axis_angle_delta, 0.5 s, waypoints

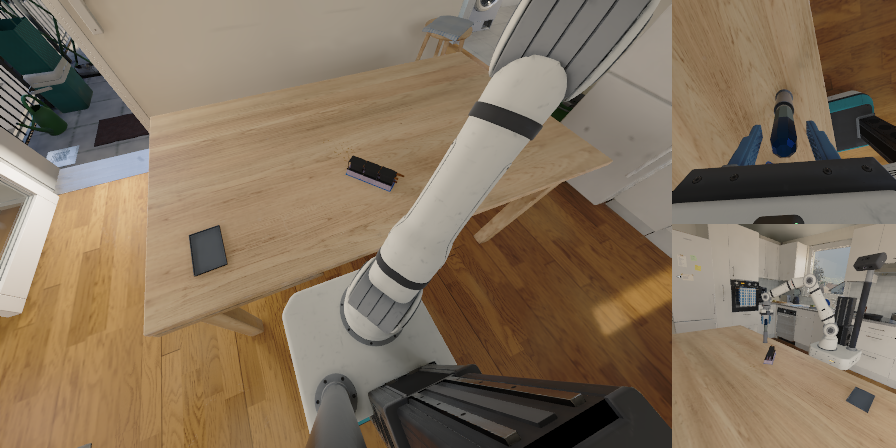R 342 -474 950, 0 -1 -100, -98 19 0, 58. Base. Camera -13 126 1418, 48 -18 -86, -35 -94 0

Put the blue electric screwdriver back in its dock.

position: 0.0 0.0 6.6
